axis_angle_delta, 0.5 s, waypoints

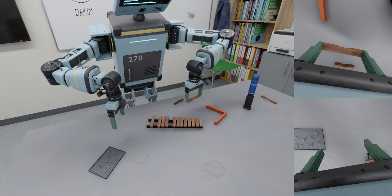R 451 -250 122, 0 0 -100, -87 50 0, 104. L 360 244 84, -3 8 -100, 21 -97 -9, 98. Base. Camera 1098 -285 585, -84 25 -49, 32 95 -7

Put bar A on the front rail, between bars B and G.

right position: 0.0 0.0 0.0; rotation: -0.69 -0.72 -0.03 0.1
left position: 4.0 -18.4 0.1; rotation: -0.07 -0.09 0.99 30.9; gripper: 9.0
base: 0.0 0.0 0.0
